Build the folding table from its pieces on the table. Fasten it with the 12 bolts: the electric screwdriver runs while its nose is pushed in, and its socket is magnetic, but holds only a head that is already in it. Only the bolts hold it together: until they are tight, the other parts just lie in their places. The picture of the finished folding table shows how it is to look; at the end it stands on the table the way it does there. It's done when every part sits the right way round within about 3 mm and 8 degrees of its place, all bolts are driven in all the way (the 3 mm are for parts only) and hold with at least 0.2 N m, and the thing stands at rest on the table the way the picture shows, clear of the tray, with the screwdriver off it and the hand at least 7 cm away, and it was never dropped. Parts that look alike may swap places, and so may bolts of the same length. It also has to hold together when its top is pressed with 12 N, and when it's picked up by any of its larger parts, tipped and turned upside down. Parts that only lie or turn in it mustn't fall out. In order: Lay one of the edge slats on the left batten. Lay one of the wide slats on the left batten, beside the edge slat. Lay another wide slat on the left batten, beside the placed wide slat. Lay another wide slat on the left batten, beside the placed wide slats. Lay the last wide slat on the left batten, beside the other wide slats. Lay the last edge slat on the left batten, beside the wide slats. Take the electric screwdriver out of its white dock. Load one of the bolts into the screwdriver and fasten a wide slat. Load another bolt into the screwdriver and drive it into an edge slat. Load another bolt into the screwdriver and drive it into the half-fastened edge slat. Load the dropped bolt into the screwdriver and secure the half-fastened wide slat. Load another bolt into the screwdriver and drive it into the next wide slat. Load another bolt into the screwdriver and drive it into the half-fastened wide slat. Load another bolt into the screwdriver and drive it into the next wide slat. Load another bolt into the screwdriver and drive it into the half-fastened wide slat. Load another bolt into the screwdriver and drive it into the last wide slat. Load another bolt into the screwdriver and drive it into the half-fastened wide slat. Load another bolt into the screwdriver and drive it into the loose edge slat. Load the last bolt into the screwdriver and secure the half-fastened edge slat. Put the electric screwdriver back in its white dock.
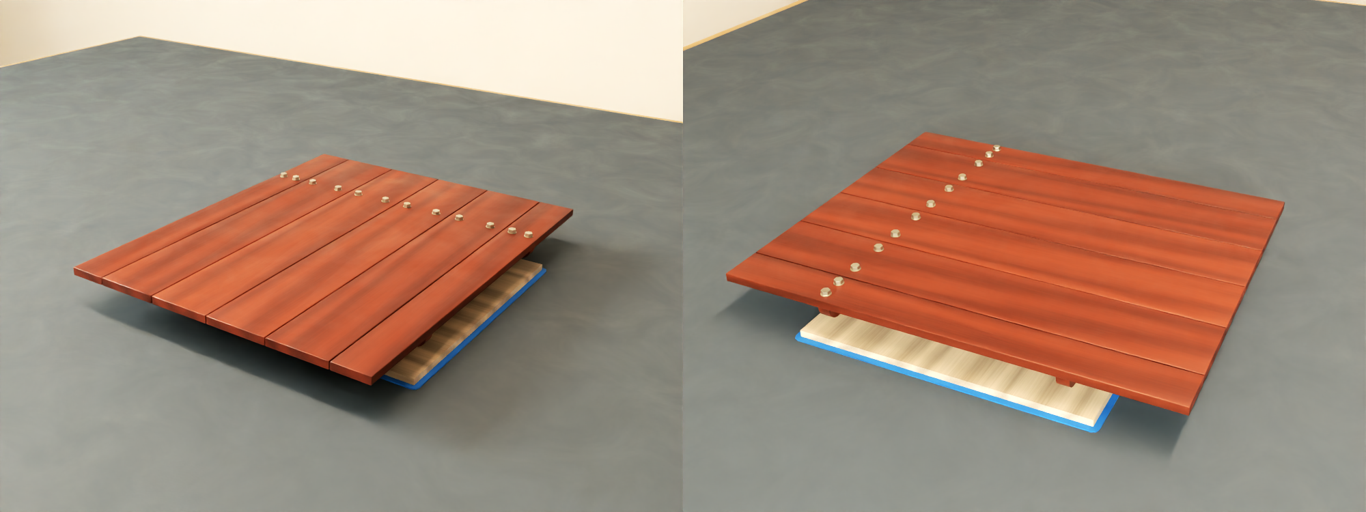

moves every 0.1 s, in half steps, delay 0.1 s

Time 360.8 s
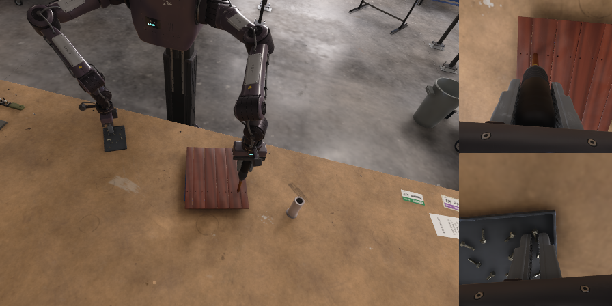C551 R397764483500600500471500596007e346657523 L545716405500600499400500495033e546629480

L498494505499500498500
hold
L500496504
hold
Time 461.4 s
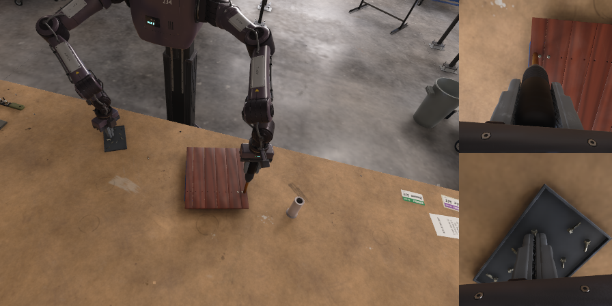C551 R398764475500600500551500586001e350667524 L552719406500600498400500495033e548632480

hold
hold
hold
hold
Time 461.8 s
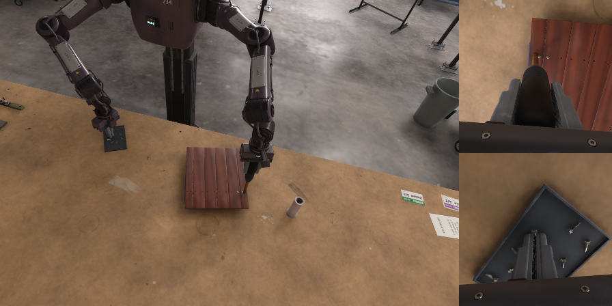C551 R398764475500600500551500586001e350667524 L552719406500600497400500495033e548632480

hold
hold
hold
hold
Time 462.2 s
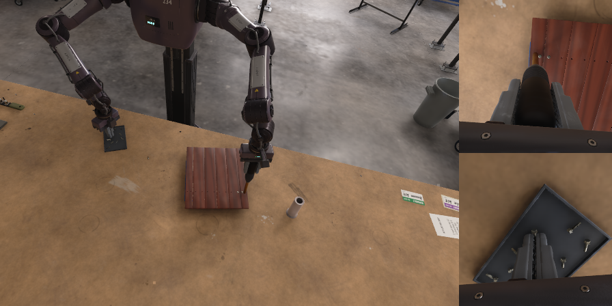C551 R398764475500600500551500586001e350667524 L552719406500600498400500495033e548632480

hold
hold
hold
hold
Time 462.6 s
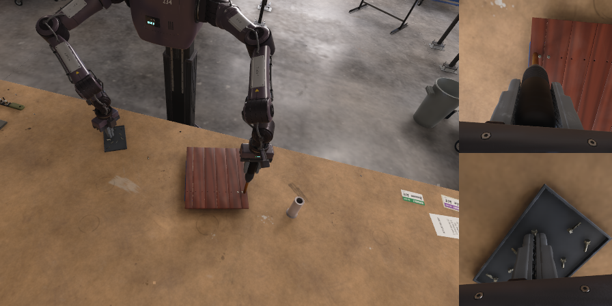C551 R398764475500600500551500586001e350667524 L552719405500600497400500495033e548632480

hold
hold
hold
hold
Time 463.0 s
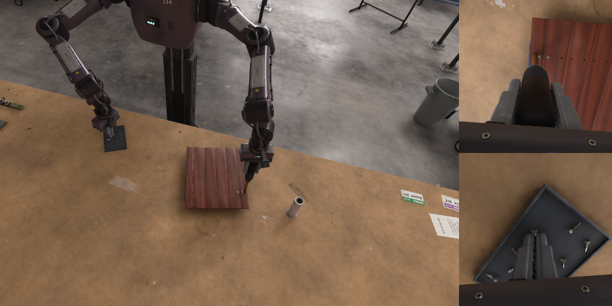C551 R398764475500600500551500586001e350667524 L552719406500600498400500495033e548632480

hold
hold
hold
hold
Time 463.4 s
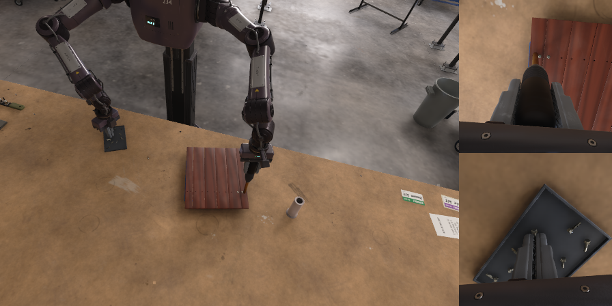C551 R398764475500600500551500586001e350667524 L552719405500600497400500495033e548631480

hold
hold
L503512505
hold
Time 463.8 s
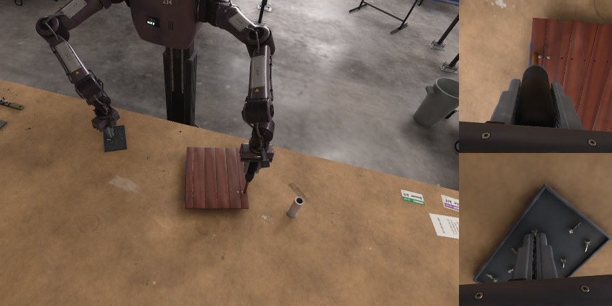C551 R398764475500600500551500586001e350667524 L551719406500600498400500495033e548632480

L504510505
hold
hold
hold
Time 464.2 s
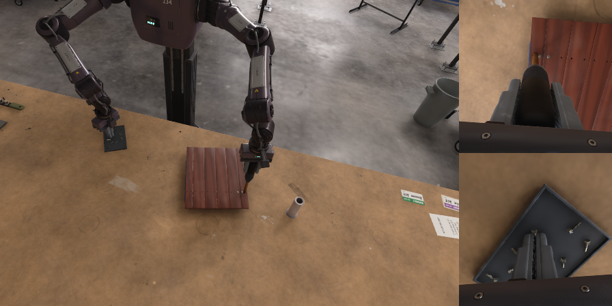C551 R398764475500600500551500586001e350667524 L552719406500600498400500495033e548632480

hold
hold
hold
hold
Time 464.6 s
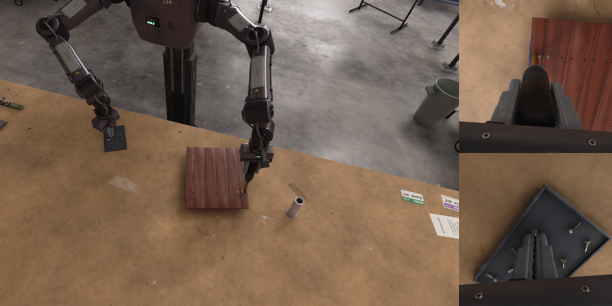C551 R398764475500600500551500586001e350667524 L552719406500600498400500495033e548632480

hold
hold
hold
hold
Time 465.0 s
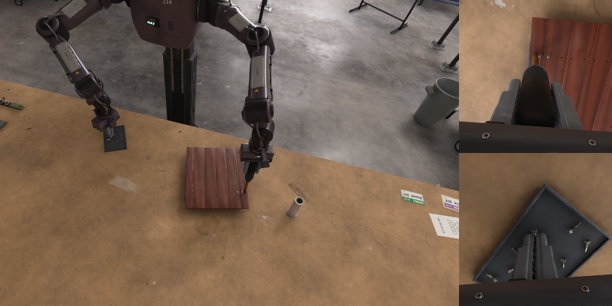C551 R398764475500600500551500586001e350667524 L552719406500600498400500495033e548632480

hold
hold
hold
hold
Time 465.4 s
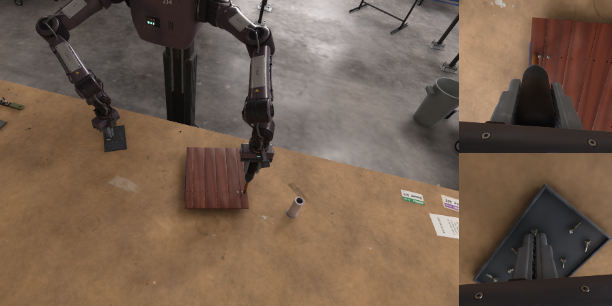C551 R398764475500600500551500586001e350667524 L552719406500600497400500495033e548632480

hold
hold
hold
hold
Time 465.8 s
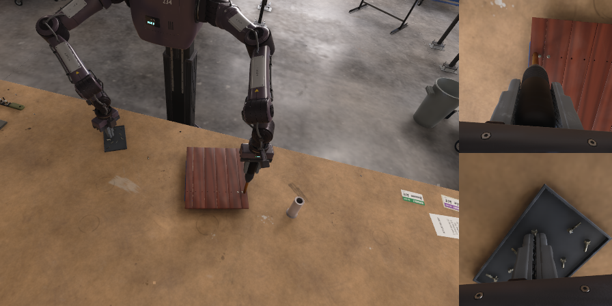C551 R398764475500600500551500586001e350667524 L552719405500600498400500495033e548632480

hold
hold
hold
hold
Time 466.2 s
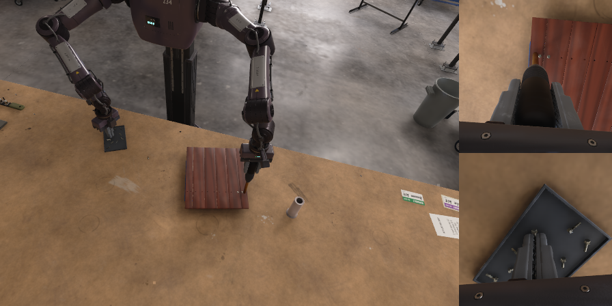C551 R398764475500600500551500586001e350667524 L552719406500600498400500495033e548632480

hold
hold
hold
hold
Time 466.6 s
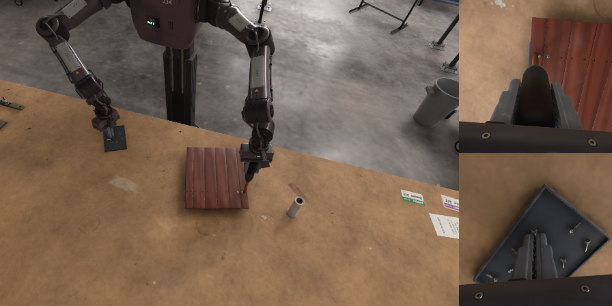C551 R398764475500600500551500586001e350667524 L552719406500600498400500495033e548632480

hold
hold
hold
hold
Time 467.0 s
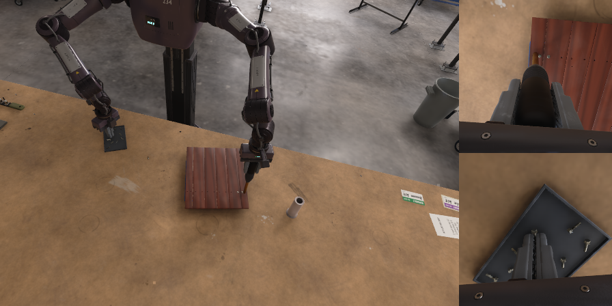C551 R398764475500600500551500586001e350667524 L552719406500600498400500495033e548632480

hold
hold
hold
hold
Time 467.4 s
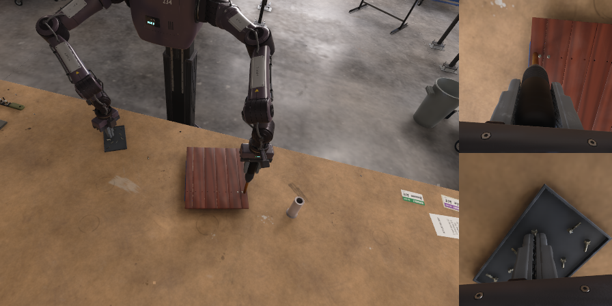C551 R398764475500600500551500586001e350667524 L552719406500600498400500495033e548632480

hold
hold
hold
hold
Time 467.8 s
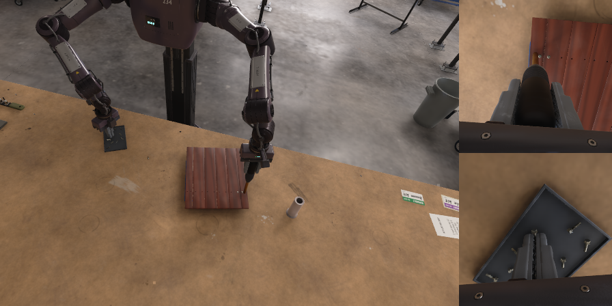C551 R398764475500600500551500586001e350667524 L552719406500600498400500495033e548632480

hold
hold
hold
hold
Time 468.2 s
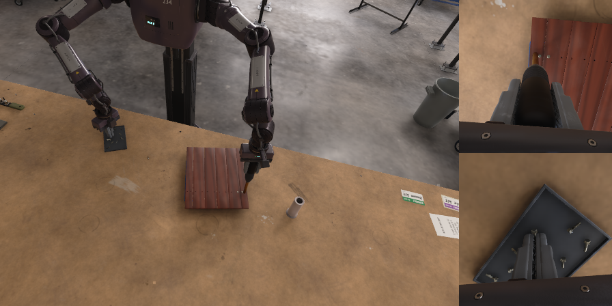C551 R398764475500600500551500586001e350667524 L552719406500600498400500495033e548632480

R499500503
R501494502499498498500 L504506503
R503486501499494498500 L504502505
R509478496496484495500e496484495 L503492505
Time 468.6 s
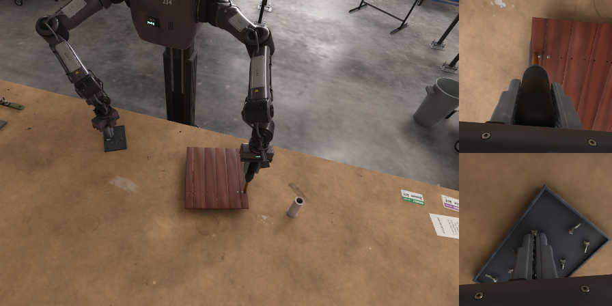C551 R399763476501600500550500586001e349667524 L552719405500600498400500495033e548631480

R518478492492470493500 L501482506
R529482486487448486500 L489472510500502500500e495482498
R535488481481430483500 L472462515501504502500
R538494478473420484500 L451466523502508504500
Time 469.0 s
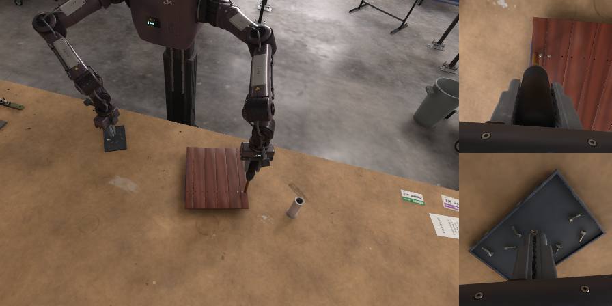C551 R404759472510599494521504598001e347662526 L550714406500600498400500496033e549627481

R541498479468416484500 L434476529504510505500
R542498476465418486500 L416484533503512507500
R539498475462422489500 L405494538504514509500e499492503
R542498476457422494500 L404494541504514509500
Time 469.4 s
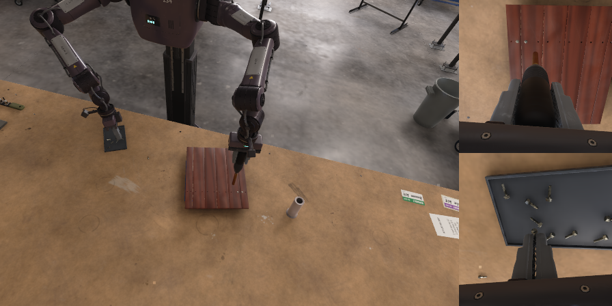C551 R414758466530593480456532584001e344662528 L532711413495600501400495506033e552625483

R544496475454420495500 L406492540504514509500
R545494474447422496500e503496492 L403492539504516509500e482490491
R545496474445426499500 L401496540504516509500e475486490
R542496476444430502500 L401492538504516509500
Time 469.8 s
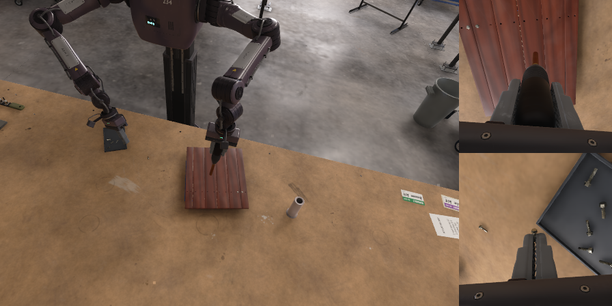C551 R423758461545584470424554536001e344662527 L513710420490599505402489516033e550623483

R538496478442434503500 L403492539503516512500
R540494477436436506500 L407492537502514510500e475498485
R544496477431438508500 L409492536502514510500
R544496475427442510500 L404490536502514510500
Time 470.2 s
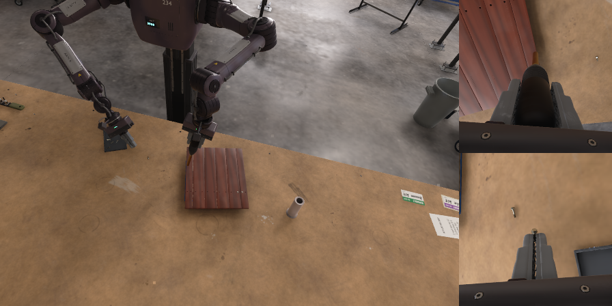C551 R433757455560570461420551468001e347664525 L492709428483598509405481527033e546623481

R538496478427448510500 L403494539502514510500
R534494482433456512500 L405494538502514510500e460504481
R529496486443466511500 L411494535502514510500
R522496490461476507500 L416500533501512511500
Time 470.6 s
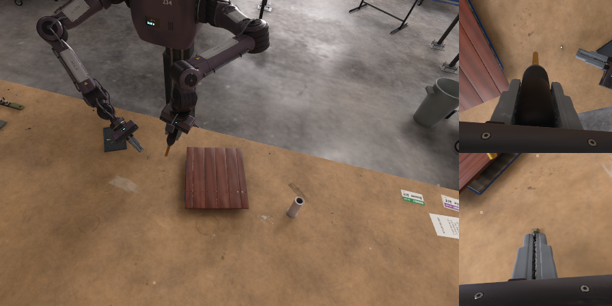C551 R441756450571552453438515423001e353668521 L470708435477597513410474536033e539624477

R513496494476486505500 L426508530500510509500
R506496499487494501500 L447512523501508506500
R501498502 L467514515e473508490
L485514509
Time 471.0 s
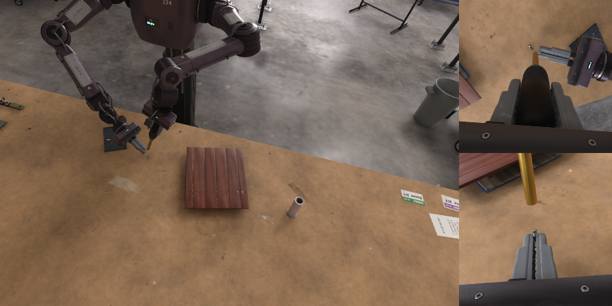C551 R444756448574546452446500416001e354669521 L455712441473595515415469542033e533626474

L495510504
hold
L501498502
hold
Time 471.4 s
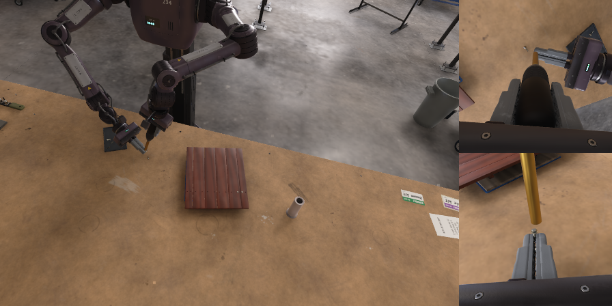C551 R444756448574546452446500416001e354669521 L455713441473595515415469542033e532627474

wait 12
L502498504
L501502506
L502504508
L501504506
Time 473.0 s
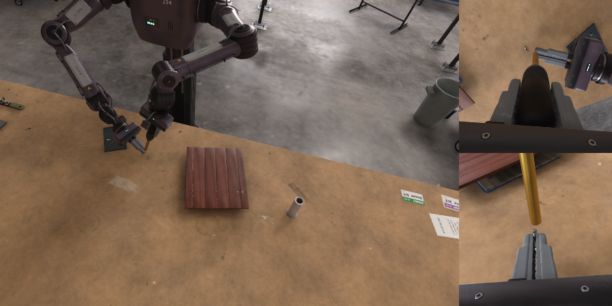C551 R444756448574546452446500416001e354669521 L455714442473595515415469542033e533628474

L498506505
L497506504
L498504505
L501500506
